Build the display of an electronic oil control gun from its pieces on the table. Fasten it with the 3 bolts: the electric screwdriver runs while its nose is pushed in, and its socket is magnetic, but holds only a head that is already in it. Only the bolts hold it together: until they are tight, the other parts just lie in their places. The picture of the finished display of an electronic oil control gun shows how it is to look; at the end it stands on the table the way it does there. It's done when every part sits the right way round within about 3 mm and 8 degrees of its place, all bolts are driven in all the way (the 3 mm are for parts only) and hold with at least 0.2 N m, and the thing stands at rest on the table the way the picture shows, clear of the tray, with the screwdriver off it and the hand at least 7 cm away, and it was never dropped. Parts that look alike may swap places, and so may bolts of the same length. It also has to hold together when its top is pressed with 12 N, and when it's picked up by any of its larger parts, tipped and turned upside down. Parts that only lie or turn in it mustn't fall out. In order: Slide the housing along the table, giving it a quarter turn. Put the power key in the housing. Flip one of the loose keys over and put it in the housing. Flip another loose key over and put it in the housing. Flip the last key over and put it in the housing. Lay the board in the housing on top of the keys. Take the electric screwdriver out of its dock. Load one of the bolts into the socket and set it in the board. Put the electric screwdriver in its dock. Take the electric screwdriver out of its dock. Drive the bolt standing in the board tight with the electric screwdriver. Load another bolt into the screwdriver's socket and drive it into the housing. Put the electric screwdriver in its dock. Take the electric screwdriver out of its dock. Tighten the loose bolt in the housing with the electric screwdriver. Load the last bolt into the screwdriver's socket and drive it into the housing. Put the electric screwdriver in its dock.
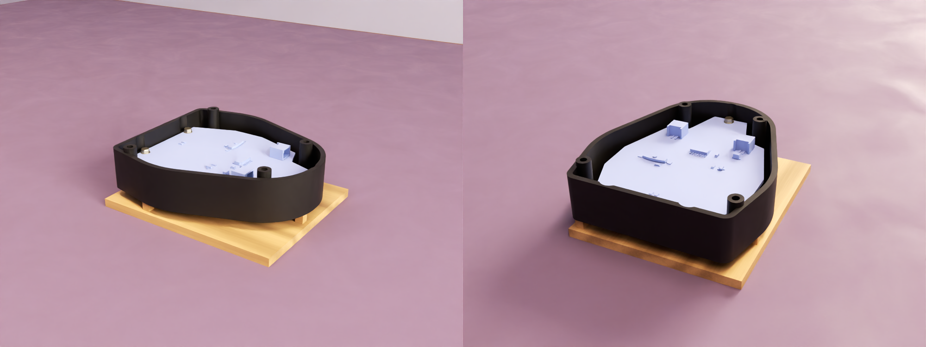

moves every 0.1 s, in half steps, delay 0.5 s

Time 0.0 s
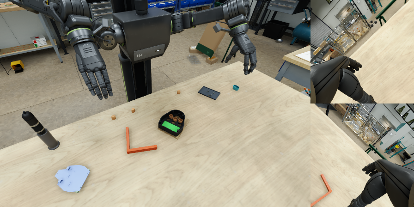C544 R462567339500600500550500413081t513490603i518589604m503589605r489590602l476588586e391521406 L581580385500600500451500587081t513510603i518411604m503410605r489410602l476412586e602550473

R500498502 L500498502
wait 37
R500490504e502490498 L500490502
R500476504e502476498 L500476502e500476498
R500458502e502458498 L500458504e500460498
R498444502e502444498 L498444504e500446500
R498432502e502432498 L500434504e500434498
R500424504e500424498 L500426502e500426498
R500420504e500418496 L500420502e502420498
R500420502e497414492 L500420502e502420496
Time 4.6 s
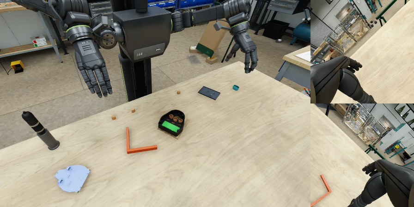C544 R462563340500600500550500413081t513490603i518589604m503589605r489590602l476588586e391518406 L581576385500600500451500587081t513510603i518411604m503410605r489410602l476412586e602547473

R500426502e495414490 L500424502e506424496
R500434502e491418487 L498434502e508430495
R498444502e489426485 L500444502e510442495
R498458504e487440483 L500460502e510456495
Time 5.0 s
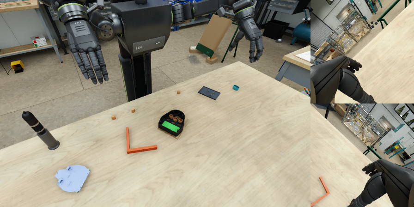C544 R462551340500600500550500413081t513490603i518589604m503589605r489590602l476588586e391506408 L581564385500600500451500587081t513510603i518411604m503410605r489410602l476412586e601534474

R500476504e487458483 L500476504e510474495
hold
R500498502
L500500502
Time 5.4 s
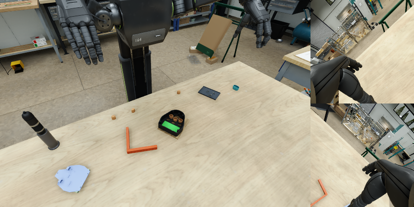C544 R462538339500600500550500413081t513490603i518589604m503589605r489590602l476588586e392495408 L581551385500600500451500587081t513510603i518411604m503410605r489410602l476412586e601522474

hold
hold
hold
hold
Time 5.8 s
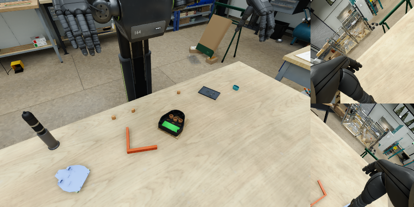C544 R462536340500600500550500413081t513490603i518589604m503589605r489590602l476588586e391490407 L581549385500600500451500587081t513510603i518411604m503410605r489410602l476412586e602519474

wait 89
B499500500
B490500500
B475500500
B462500500
B456500500
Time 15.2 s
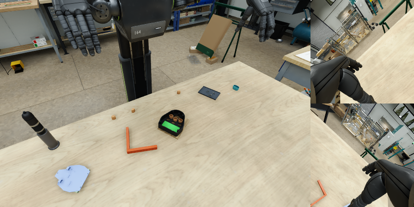C544 R462536339500600500550500413081t513490603i518589604m503589605r489590602l476588586e391490407 L581549385500600500451500587081t513510603i518411604m503410605r489410602l476412586e602519474

B459500500
B470500500
B487500500
hold
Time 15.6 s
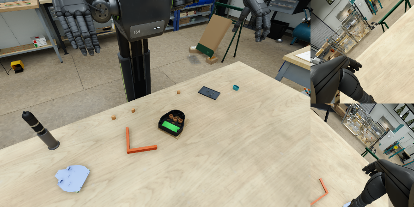C544 R458536346500600501550501413081t513490603i518589604m503589605r489590602l476588586e385491416 L577549392500600501451499587081t513510603i518411604m503410605r489410602l476412586e597519482

hold
hold
hold
hold
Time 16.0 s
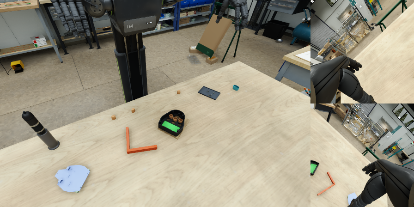C544 R449535361501600500550499413081t513490603i518589604m503589605r489590602l476588586e380490426 L569547407500600499451501587081t513510603i518411604m503410605r489410602l476412586e591519493

hold
hold
hold
hold
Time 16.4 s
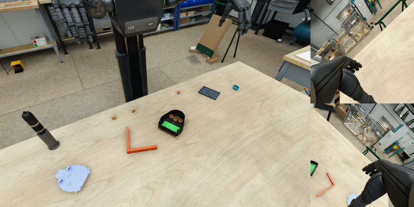C544 R451536358500600501550500413081t513490603i518589604m503589605r489590602l476588586e380491426 L570549404500600500451500587081t513510603i518411604m503410605r489410602l476412586e591519493

hold
hold
hold
hold
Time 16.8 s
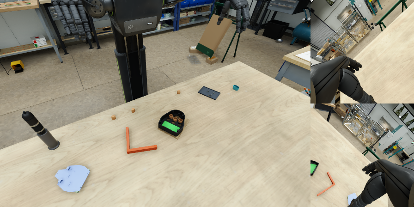C544 R451536358500600500550500413081t513490603i518589604m503589605r489590602l476588586e380490426 L570549404500600500451500587081t513510603i518411604m503410605r489410602l476412586e591519493

hold
hold
hold
hold
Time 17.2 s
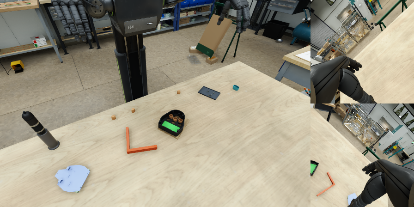C544 R451535359500600500550500413081t513490603i518589604m503589605r489590602l476588586e380490426 L570548405500600500451500587081t513510603i518411604m503410605r489410602l476412586e591519493

hold
hold
hold
hold
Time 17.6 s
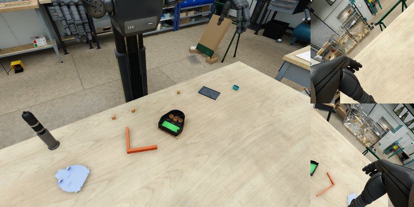C544 R451536359500600500550500413081t513490603i518589604m503589605r489590602l476588586e380490426 L570549404500600500451500587081t513510603i518411604m503410605r489410602l476412586e591519493

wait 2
L501510510500502500500
L506532524500506500500e506500528
L511558541500510500500e511500553
L516580555500514500500
L520594565500516500500
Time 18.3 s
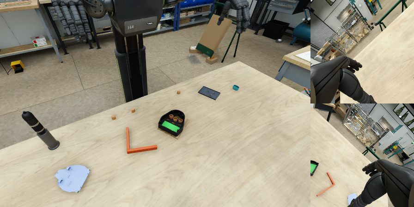C544 R451536359500600500550500413081t513490603i518589604m503589605r489590602l476588586e380490426 L570549405500600500451500587081t513510603i518411604m503410605r489410602l476412586e591519493

L520602569500518500500e519554579
L520604569500518502500
L520604569500518502500
L520604567500516500500
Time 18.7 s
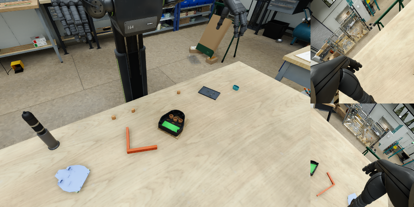C544 R451536359500600500550500413081t513490603i518589604m503589605r489590602l476588586e380491426 L572557410500600500455500589081t513510603i518411604m503410605r489410602l476412586e593520501

L518604567500516500500
L518604567500518500500
L518604569500518500500
L516596565500516500500
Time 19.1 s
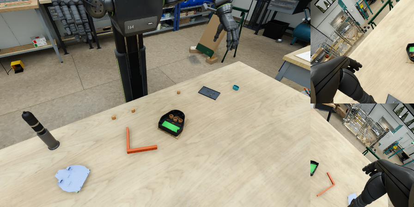C544 R451536359500600500550500413081t513490603i518589604m503589605r489590602l476588586e380491426 L575576422500600500466500594081t513510603i518411604m503410605r489410602l476412586e595530515

L514586559500514500500
L511564545500510500500
L506536526500506500500
hold
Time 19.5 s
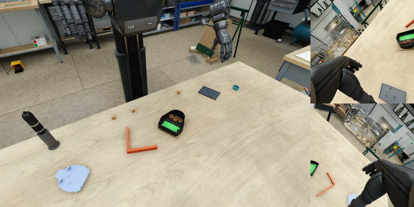C544 R451536359500600500550500413081t513490603i518589604m503589605r489590602l476588586e380491426 L579595434500600499476501597081t513510603i518411604m503410605r489410602l476412586e594539529

hold
hold
hold
hold
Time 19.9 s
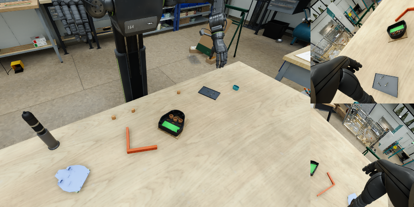C544 R451535359500600500550500413081t513490603i518589604m503589605r489590602l476588586e380490426 L581608442500600499483501599081t513510603i518411604m503410605r489410602l476412586e592543536

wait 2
R496500500500500498500
R486504493500502494500
R473508482501506488500
R458516471501510482500
R444530460504512474500
R439548454506514468500
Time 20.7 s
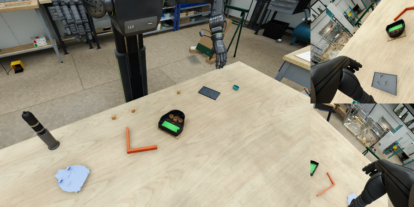C544 R451536359500600500550500413081t513490603i518589604m503589605r489590602l476588586e380491426 L581608442500600499483501599081t513510603i518411604m503410605r489410602l476412586e592543536

R441568450508514464500
R451590449511514461500e449626477
R475616452513512459500e460648467
R507638458515506457500e479664459
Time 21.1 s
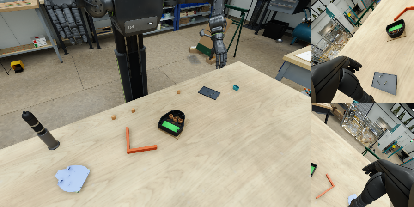C544 R446537355508600501546497411081t513490603i518589604m503589605r489590602l476588586e374498425 L581608442500600499483501599081t513510603i518411604m503410605r489410602l476412586e592543536

R544654469515498461500
R586666479514490469500e534672442
R621672492511480479500e562670436
R658670506507470492500e595658428
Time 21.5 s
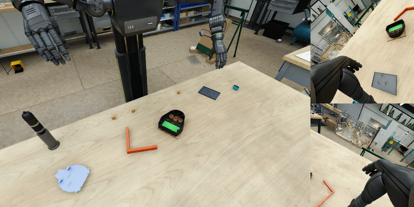C544 R437550346532595505537493407081t513490603i518589604m503590605r489590602l476588586e364520421 L581608442500600499483501599081t513510603i518411604m503410605r489410602l476412586e592543536

R683662524500458506500e621636426
R702644541489450517500
R711622558480442523500e659584434
R710598572474438526500
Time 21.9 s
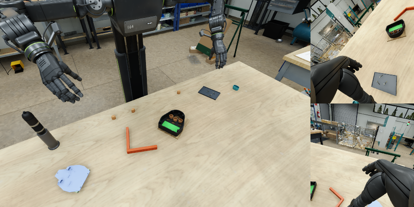C544 R447578340552584515537493407081t513490603i518589604m503590605r489590602l476588586e368550411 L581608442500600500483501599081t513510603i518411604m503410605r489410602l476412586e592542536

R699572579468438530500e665532453 L500500502
R681552580462440530500
R658532574460444527500e646498473
R632518567462450524500
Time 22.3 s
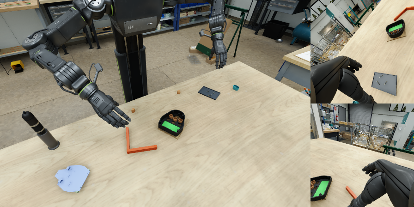C544 R479606345543586527561495421081t513490603i518589604m503590605r489590602l476588586e392572398 L581608442500600500483500599081t513510603i518411604m503410605r489410602l476412586e592543537

R605508557465458520500e607482491
R579502545471466514500
R552500531477476511500
R529498518486486505500
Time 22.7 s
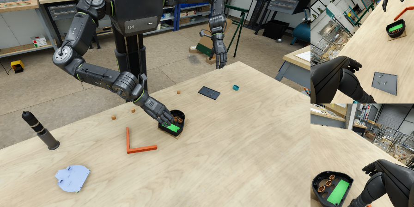C544 R513620358517596522587496450081t513490603i518589604m503590605r489590602l476588586e421577391 L581608442500600500483500599081t513510603i518411604m503410605r489410602l476412586e592543536

hold
hold
R498498502500500500500
hold
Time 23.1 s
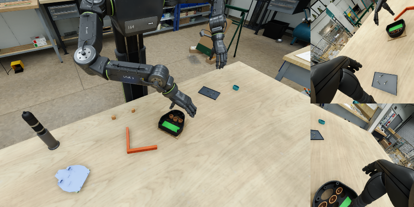C544 R532622367502600505597499475081t513490603i518589604m503590605r489590602l476588586e437574390 L581608442500600499483501599081t513510603i518411604m503410605r489410602l476412586e592543536

hold
hold
hold
hold
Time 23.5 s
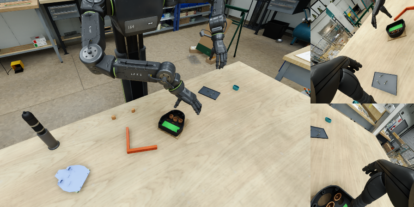C544 R534622368500600500598500479081t513490603i518589604m503590605r489590602l476588586e439574391 L581608442500600499483501599081t513510603i518411604m503410605r489410602l476412586e592543536

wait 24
R498508502t500505501i500495501m500495500r500495500l500497502
R496526502t500510501i500490501m500489500r500489500l500492504
R496550502t500511501i500487501m500488500r500488500l500491504
R494572502t500512500i500489500m500488500r500488500l501491504
R494580504t500512500i500489500m500488500r500488500l501492502
R494570504t500511500i500489500m500488500r500488500l500489501
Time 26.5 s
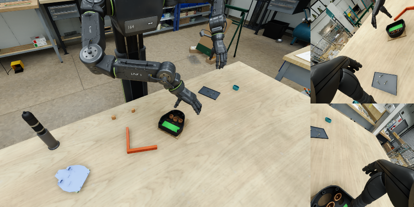C544 R534622368500600500598500479081t513490603i518589604m503589605r489590602l476588586e439574391 L581608442500600499483501599081t513510603i518411604m503410605r489410602l476412586e592543536

R496554504t500512500i500489500m500488500r500488500l500487500
R498542502t500511500m500493500r500495500l500489500
R498530500t500507499i500497499m500498499r500495500l500494500
Rt501517496i500490498m500495499r500496500
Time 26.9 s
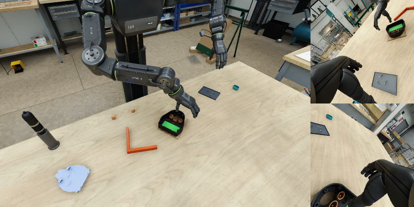C544 R534632368500600500598500479058t513504605i518574606m503575605r490575602l477577591e440579393 L581608442500600499483501599081t513510603i518411604m503410605r489410602l476412586e592543536

R498504502t503527491i500484496m500491498l500499500
Rt503526490i499484496m500490498
Rt501513496i499491498m500492499r500492500l500492500
Rt501511495i500490497m500494499
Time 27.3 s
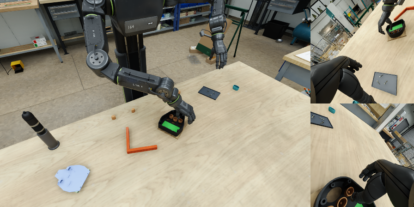C544 R534642369500600500598500479032t513518605i518562606m503562605r490563602l477562592e442582396 L581608442500600499483501599081t513510603i518411604m503410605r489410602l476412586e592543536

hold
Rt502514493i500486495m500494498r500495500l500495500
Rr500495500l500495500
Rt502515492i499485494m500494498
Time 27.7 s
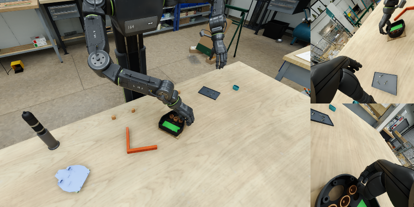C544 R534643369500600500598500479001t515538599i517550603m503554603r490559602l477561592e442582396 L581608442500600499483501599081t513510603i518411604m503410605r489410602l476412586e592543536

Rt502516491i498485494m501494498r500495498l500497500
Rt502517491m501494498r501494498l500498500
Ri498485494m500493498l500498500
Rt502518491i500484494m500493498r501495498
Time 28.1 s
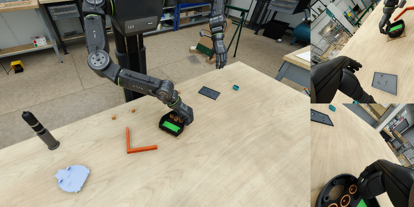C544 R534643369500600500598500478000t514539600i518549604m503550603r489551603l477552592e442582396 L581608442500600499483501599081t513510603i518411604m503410605r489410602l476412586e592543536

Ri500484493l500498500
Rt502519490i498483493m501492497
R496502502500502500500t502520489
R492502501500512500500r500497499e496498498
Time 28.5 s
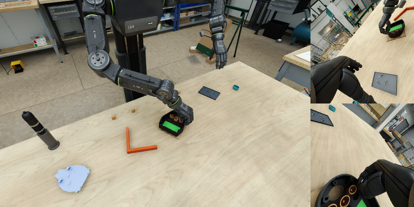C544 R534643369500600500598500479000t514538600i517548604m504549604r489549603l477548592e442582396 L581608442500600499483501599081t513510603i518411604m503410605r489410602l476412586e592543536

R488502501500524500500t501522488i492484492m500494497
R484502499500532502500
R482504497500538502500r500495498
R482504495500542500500m500492497
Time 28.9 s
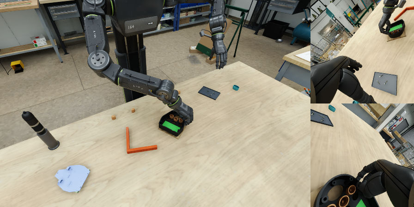C544 R534642368500600500598500478000t515537601i524547605m504548604r490548602l476546592e442582396 L581608442500600499483501599081t513510603i518411604m503410605r489410602l476412586e592543536

R482502495500544500500r501495498
R480502497500544500500t503521488
R478502497500544500500m500491496
R476504496500544500500
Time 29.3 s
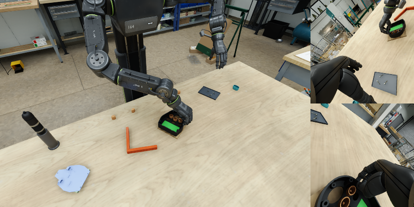C544 R533642369500600500595500467000t514538601i520547605m504548605r489549603l476546592e440582396 L581608443500600499483501599081t513510603i518411604m503410605r489410602l476412586e592542536

R476504498500544500500t504520489
R476504500500544500500
R476504502500544502500e501514510
R474504502500544502500t505520489m501491495
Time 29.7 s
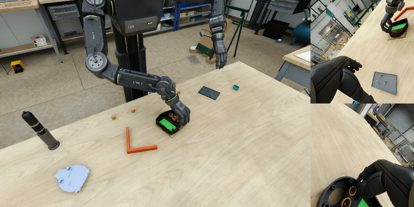C544 R530642368500600500582500442000t513538601i519547605m504549606r489551603l476546592e438586398 L582608442500600499483501599081t513510603i518411604m503410605r489410602l476412586e592542536

R472506502500544502500
R472506504500546500500t503518491i498486494m500490496l500498500
R472506504500546500500r500493497
R470508506500544502500t502518490
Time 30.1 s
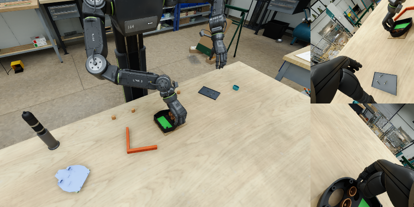C544 R527642368501600500564500423000t513538601i519546605m503549606r490552603l476546592e437589400 L581608442500600499483501599081t513510603i518411604m503410605r489410602l476412586e592543536

R473506508500544502500t502519489m501490495r500494498e510502505
R475508512500542502500t502521488i494487494m501490495r501497499l501498500e517446459
R471510514500544502500t503521488i494488495r501495498e525394425
R463510512502544502500i496488494m500489495e537372424
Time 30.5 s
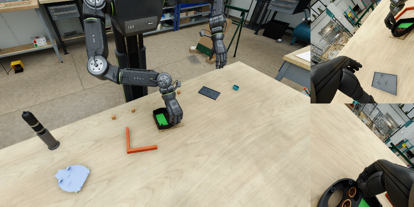C544 R523642368501600500541500409000t514541600i521544604m504548605r490551603l476545592e437592402 L581608442500600499483501599081t513510603i518411604m503410605r489410602l476412586e592543536

R458510505502546502500i501483491r500497499l500499500e546380445
R457510507502546502500t506521488i501485493e550398465
R459510511502546502500e553418481
R459512513502546502500r500496499e553434493
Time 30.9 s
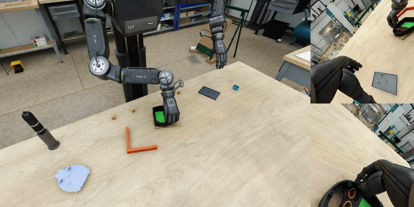C544 R520642370501600500518500402000t512540601i518543604m504547606r489549602l477543592e440584397 L581608442500600499483501599081t513510603i518411604m503410605r489410602l476412586e592543536

R459512517502546502500e550446501
R461512518502546502500e548456505
R465512520502546502500e544466509
R469512520502542502500e537476510
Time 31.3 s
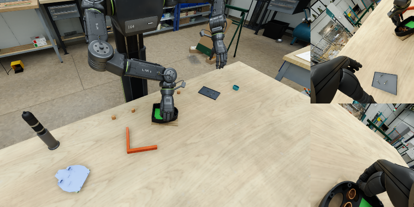C544 R515641371501600499491499400000t511540601i517541604m504547606r490551602l477541592e448565389 L582608443500600499483501599081t513510603i518411604m503410605r489410602l476412586e592543536

R471514520502538502500e531482510
R475514516r500494498
R483514513502514500500r500494498
hold
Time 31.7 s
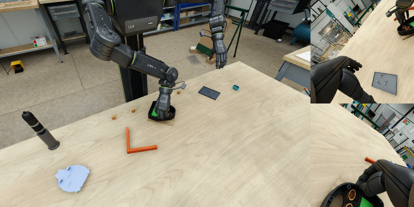C544 R510641374501600499465500406000t509540601i518538603m504547606r490552603l477541592e456555389 L581608443500600499483501599081t513510603i518411604m503410605r489410602l476412586e592543536

hold
Rr500494498
hold
hold
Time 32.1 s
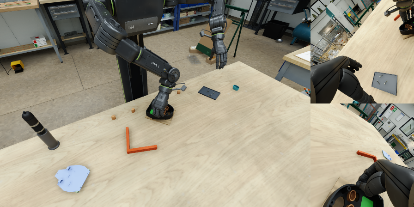C544 R507641375500600499449499414000t509540601i517538603m504548606r490554603l477541592e459551389 L582608442500600499483500599081t513510603i518411604m503410605r489410602l476412586e592543537

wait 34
R487514509502508500500e508506505
R485512509502518500500e514502507
R481512509502530500500r499495498e519500509
R480512507502538500500e523500512
R480512507502542500500e523502512
R480512507502542500500r499495498e523502512
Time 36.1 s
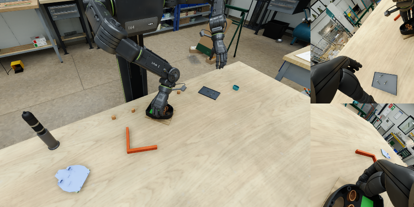C544 R506641375500600499447499415000t509540601i518538603m504548606r490554603l477541592e460551390 L581608442500600499483501599081t513510603i518411604m503410605r489410602l476412586e592543537

R480514507502544500500e521504511 Le502496496
R477514509502544500500t509523487r499494498e521504513
R479512511502544500500i499495497r499495498e519506513 Le502494496
R479512511502544500500e517508511
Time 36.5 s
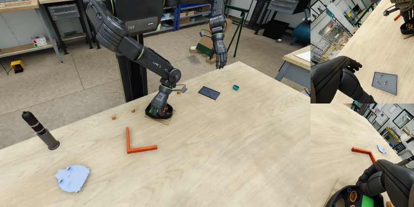C544 R505641376500600499434500425000t508540601i517536602m504548606r490556603l477541592e463549391 L582608443500600499483501599081t513510603i518411604m503410605r489410602l476412586e592543537

R481512511502544500500r499495498e515510511
R483512511500540500500i500501500r499495499 Le500502498
R485512511500532500500i500501500r498496499e512510507
hold
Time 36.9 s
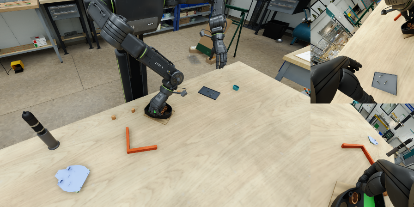C544 R503641376500600500417500444000t506539601i517532599m504548606r491559603l477541592e466548393 L582608442500600499483501599081t513510603i518411604m503410605r489410602l476412586e592542536

Ri500499500r497496499
hold
hold
Rr498496499
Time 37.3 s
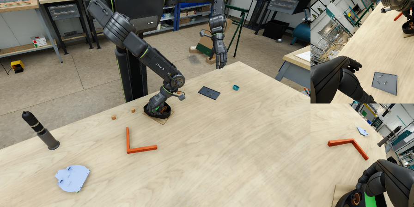C544 R501641376500600500406500465000t504539601i516531598m504548606r492561602l477541592e468548394 L581608442500600499483501599081t513510603i518411604m503410605r489410602l476412586e592543536

hold
Rt512521489i500501500m500489495r499496499l500501500
Rt510509496i501509503m500496497l499505501
Rt507491502i501521506m499506499r497496500l499515501
